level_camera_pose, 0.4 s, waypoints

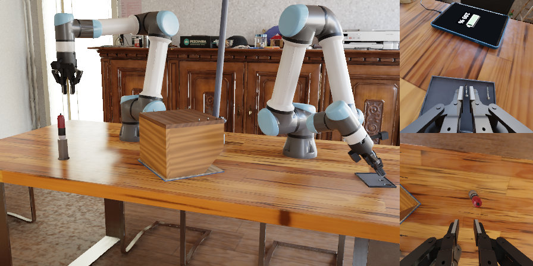R -541 189 1676, 0 100 0, -97 0 23, 27. L 645 445 1395, 61 79 4, 7 0 -100, 10. Camera 491, 0 22 98, 100 0 0
R365547669500600500403500523027 L661611599561579504507500400010

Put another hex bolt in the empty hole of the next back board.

L661616599
